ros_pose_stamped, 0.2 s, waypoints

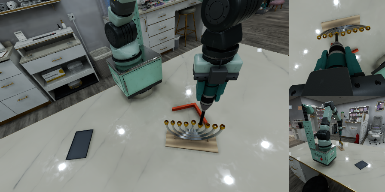R 474 16 1042, 0 0 -100, -68 -73 0, 37. Camera 637 -253 1330, -67 29 -68, 51 84 -15
pose: {position: {x: 0.4741, y: 0.0160, z: 1.0424}, orientation: {x: -0.930, y: 0.368, z: 0.000, w: 0.002}}
gripper: {position: 0.0374}

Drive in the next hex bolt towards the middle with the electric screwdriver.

pose: {position: {x: 0.4736, y: 0.0164, z: 1.0388}, orientation: {x: -0.930, y: 0.368, z: 0.000, w: -0.001}}
gripper: {position: 0.0209}
